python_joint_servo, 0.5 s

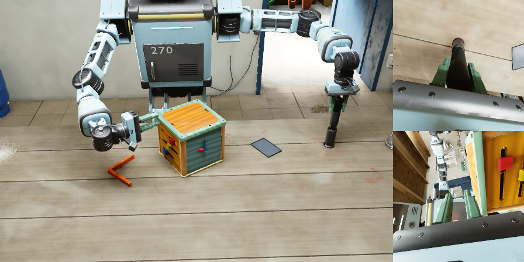R joints 81 19 -66 45 -29 99 -9, 513 -62 242, -52 85 1, -1 1 -100, 24. L joints 88 88 -77 79 91 -82 -9, 383 660 184, 1 0 -100, 0 -100 0, 34. Torso joints 464. Base. Camera 1756 80 1049, -82 1 -57, 2 100 -2
right.servo_j([1.415, 0.328, -1.151, 0.792, -0.509, 1.720, -0.154])
right.gripper.move(0.024)
left.servo_j([1.533, 1.529, -1.338, 1.380, 1.585, -1.425, -0.156])
left.gripper.move(0.034)
torso.move(0.464)
base.move(0.000, 0.000, 0.000)

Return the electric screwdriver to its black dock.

left.servo_j([1.526, 1.527, -1.340, 1.380, 1.586, -1.415, -0.154])
left.gripper.move(0.024)
